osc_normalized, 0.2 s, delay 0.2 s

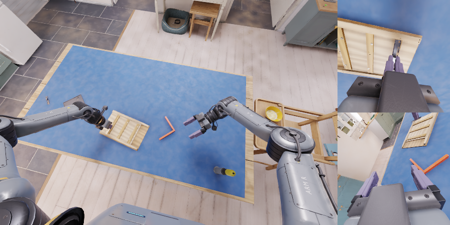R 410 -65 202, -57 73 -38, 80 38 -47, 94. L 356 468 66, 1 -1 -100, 19 98 -1, 7. Base. Camera 215 12 933, 35 8 -93, 21 -98 0

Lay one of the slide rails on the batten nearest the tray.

[0.000, 0.000, 0.000, 0.000, 0.000, 0.000, -1.00, -0.002, 0.000, -0.010, 0.000, 0.000, 0.000, 0.99, 0.000, 0.000, 0.000]
